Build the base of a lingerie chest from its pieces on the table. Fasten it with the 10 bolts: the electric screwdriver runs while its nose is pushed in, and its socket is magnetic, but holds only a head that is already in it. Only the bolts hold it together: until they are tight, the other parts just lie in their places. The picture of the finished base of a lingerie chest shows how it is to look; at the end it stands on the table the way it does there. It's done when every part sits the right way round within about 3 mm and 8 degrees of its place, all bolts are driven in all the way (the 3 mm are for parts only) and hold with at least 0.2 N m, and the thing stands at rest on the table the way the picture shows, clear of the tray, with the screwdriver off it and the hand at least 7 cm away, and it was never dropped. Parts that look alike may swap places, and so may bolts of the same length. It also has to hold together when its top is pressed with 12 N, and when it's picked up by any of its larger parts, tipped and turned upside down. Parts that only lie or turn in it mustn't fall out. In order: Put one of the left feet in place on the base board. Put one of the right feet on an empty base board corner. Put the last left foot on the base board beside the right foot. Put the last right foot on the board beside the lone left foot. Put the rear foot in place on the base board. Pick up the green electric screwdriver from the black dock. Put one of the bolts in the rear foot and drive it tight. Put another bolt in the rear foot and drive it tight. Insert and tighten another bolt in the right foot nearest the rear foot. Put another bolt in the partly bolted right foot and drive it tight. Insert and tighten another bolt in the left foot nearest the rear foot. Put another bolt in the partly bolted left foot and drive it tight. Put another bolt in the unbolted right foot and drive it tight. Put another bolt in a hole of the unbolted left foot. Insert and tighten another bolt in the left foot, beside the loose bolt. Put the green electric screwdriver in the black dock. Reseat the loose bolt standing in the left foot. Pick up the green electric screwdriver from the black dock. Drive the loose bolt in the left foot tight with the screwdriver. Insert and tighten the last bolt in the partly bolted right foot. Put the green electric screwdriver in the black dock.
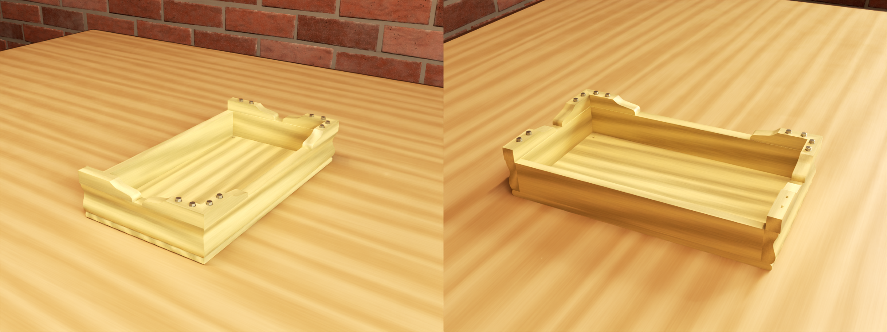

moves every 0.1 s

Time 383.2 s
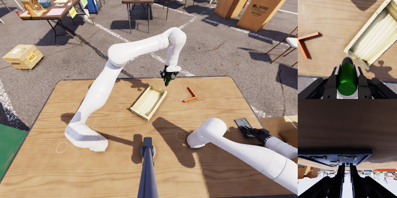C557 R682698308489564576401500485012e645594212 L535652388500600499401500489032e464578357

R500502500499500500494
R500502500499500500494
R500502500500500500489
R500500499
hold
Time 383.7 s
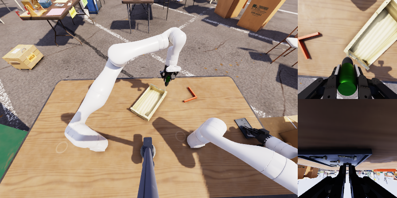C557 R682698308489564576401500485006e644594212 L535652388500600499401500489032e464578357

hold
R500502500
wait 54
R500499501
R500496503
R499489506 L499498500500500499500
R497484510 L497498500500500498500
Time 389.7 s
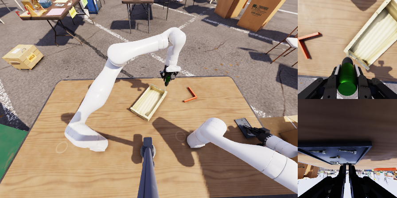C557 R681695310489564576401500485006e644592213 L535652388501600499401501489032e463578357

R494481516497500499500 L494498501500500495500
R489481523494499498500 L490499501500500491500
R485482529489498495500 L485500502499500488500
R482486531484496492500 L482501502499500485500
R480489533480494490500 L481502502499500484500
